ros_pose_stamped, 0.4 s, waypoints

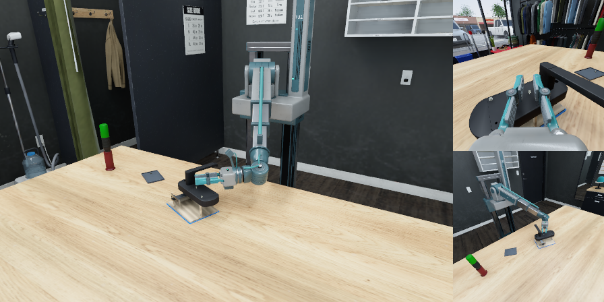R 764 99 873, 64 -77 -4, -77 -64 0, 18. Base. Camera 1584 741 1378, -79 -50 -35, -53 85 -2
pose: {position: {x: 0.7638, y: 0.0986, z: 0.8727}, orientation: {x: 0.652, y: -0.305, z: 0.628, w: 0.295}}
gripper: {position: 0.0184}
base: {forward: 0.0000, left: 0.0000, turn_left: 0.000}

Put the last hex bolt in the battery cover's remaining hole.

pose: {position: {x: 0.7521, y: 0.0602, z: 0.9435}, orientation: {x: 0.680, y: -0.343, z: 0.590, w: 0.267}}
base: {forward: 0.0000, left: 0.0002, turn_left: 0.000}
